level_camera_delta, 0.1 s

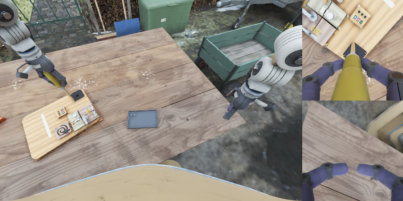R 321 479 247, 0 100 -1, -64 0 -76, 12, tips 0 -14 130, 0 14 131. L -411 435 368, -1 100 -2, -98 0 19, 22, tips 0 19 146, 0 -19 146. Base. Head 0 57. Camera 596, 0 84 54, 100 0 0

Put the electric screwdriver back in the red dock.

R501500500500500500501t500499499i500499500 L496467493500500500485t500468483i500542474
